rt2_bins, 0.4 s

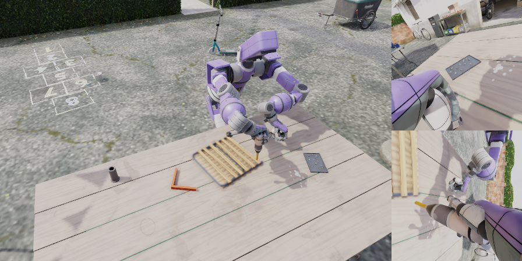R 699 -266 255, 65 33 -69, -57 81 -15, 0, tips 70 93 79, 21 48 93, 5 42 78, -13 45 53. L 542 -24 68, 17 -12 -98, -61 -79 -1, 0, tips 18 -41 106, 19 -54 107, 6 -44 68, -10 -42 60. Base. Camera 1320 -912 1063, -70 31 -64, 42 91 -1

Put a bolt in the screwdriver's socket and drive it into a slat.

0 122 149 128 131 118 153 255 128 128 128 128 128 128 128 128 128 128 128 128 128 128 128 128 128 128 255 128 128 128 128 128 128 128 128 128 128 128 128 128 128 128
